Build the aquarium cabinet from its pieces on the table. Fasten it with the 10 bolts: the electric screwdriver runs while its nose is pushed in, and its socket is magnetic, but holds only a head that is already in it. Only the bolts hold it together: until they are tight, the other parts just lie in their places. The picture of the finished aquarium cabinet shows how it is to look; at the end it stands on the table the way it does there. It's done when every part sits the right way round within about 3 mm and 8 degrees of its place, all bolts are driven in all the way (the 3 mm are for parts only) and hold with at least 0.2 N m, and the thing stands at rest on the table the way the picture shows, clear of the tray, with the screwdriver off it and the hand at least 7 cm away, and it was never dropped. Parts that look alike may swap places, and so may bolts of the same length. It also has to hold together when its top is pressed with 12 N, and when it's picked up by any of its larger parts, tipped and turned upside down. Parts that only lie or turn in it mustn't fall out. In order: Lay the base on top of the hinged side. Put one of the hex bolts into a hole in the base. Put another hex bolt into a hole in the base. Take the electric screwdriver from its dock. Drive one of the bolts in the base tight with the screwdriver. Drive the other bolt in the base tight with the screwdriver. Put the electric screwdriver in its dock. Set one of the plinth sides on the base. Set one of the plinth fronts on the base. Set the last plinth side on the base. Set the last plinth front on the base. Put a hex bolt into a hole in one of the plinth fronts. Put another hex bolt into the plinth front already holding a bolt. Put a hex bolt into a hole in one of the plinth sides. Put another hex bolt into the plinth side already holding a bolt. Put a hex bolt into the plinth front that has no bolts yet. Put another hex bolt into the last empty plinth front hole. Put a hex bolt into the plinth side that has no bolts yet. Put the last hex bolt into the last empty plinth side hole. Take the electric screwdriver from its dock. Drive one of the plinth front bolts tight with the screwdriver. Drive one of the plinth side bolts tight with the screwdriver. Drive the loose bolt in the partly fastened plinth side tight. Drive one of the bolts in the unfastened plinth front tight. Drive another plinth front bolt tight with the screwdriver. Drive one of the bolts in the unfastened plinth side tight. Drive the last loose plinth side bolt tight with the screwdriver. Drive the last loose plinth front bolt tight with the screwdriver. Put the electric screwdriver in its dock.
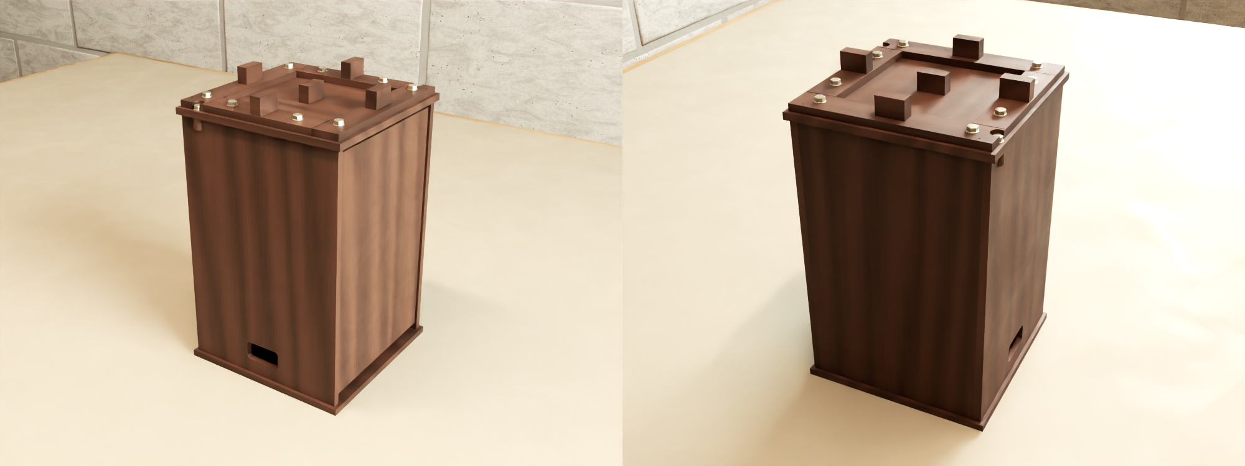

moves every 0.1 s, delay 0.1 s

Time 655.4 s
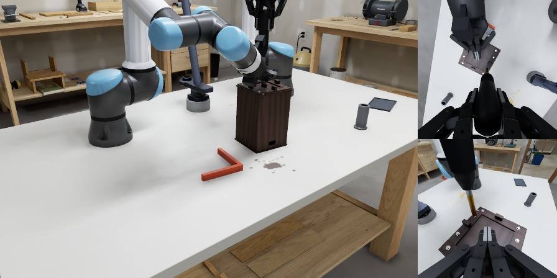C524 R541579539541553574587500451000 L541541555500600499416500555033

hold
L500503500
hold
hold
hold
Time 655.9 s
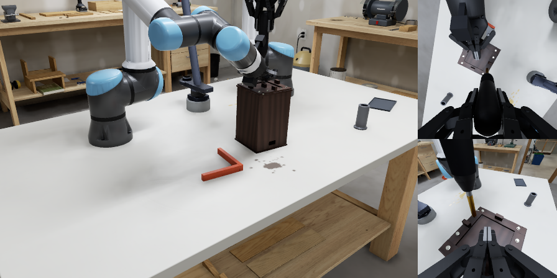C524 R541579539541553574587500451000 L541542555500600500416500555033

hold
hold
hold
L501503500
L501504500
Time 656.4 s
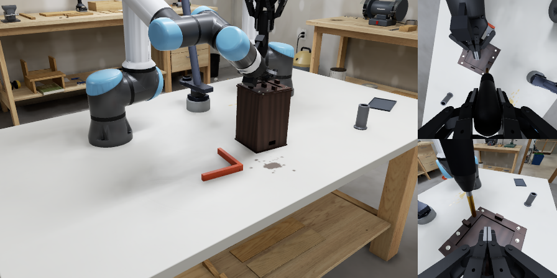C524 R541579539541553574587500451000 L541542555500600500416500555033

hold
L500504500
hold
hold
hold
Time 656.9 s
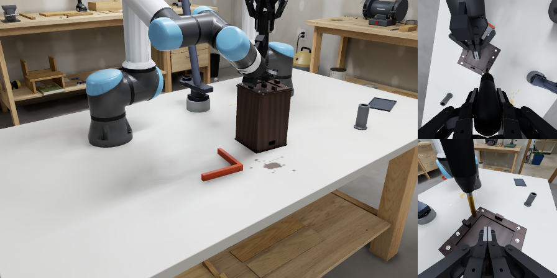C524 R541579539541553574587500451000 L542542555500600500416500555033

hold
hold
hold
hold
hold
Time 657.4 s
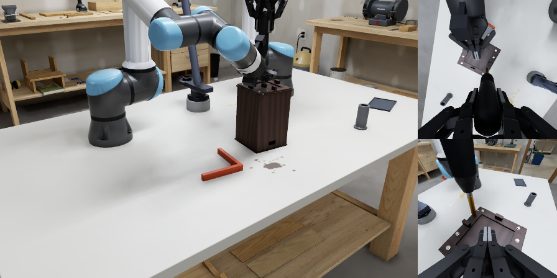C524 R541579539541553574587500451000 L542542555500600500416500555033

L499503500
hold
L500504499
hold
hold
